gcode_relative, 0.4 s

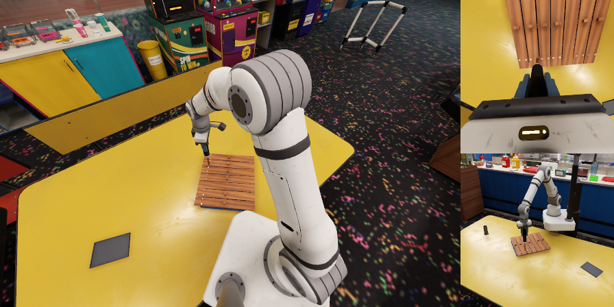R 362 457 206, 0 0 -100, -95 -31 0, 30. Base. Head 22 55. Camera -10 178 785, 53 22 -82, 38 -92 0

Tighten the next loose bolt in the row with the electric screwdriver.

G91 G1 X0.2 Y0.5 Z-10.4 A0.0 B0.0 C0.0 S0.0
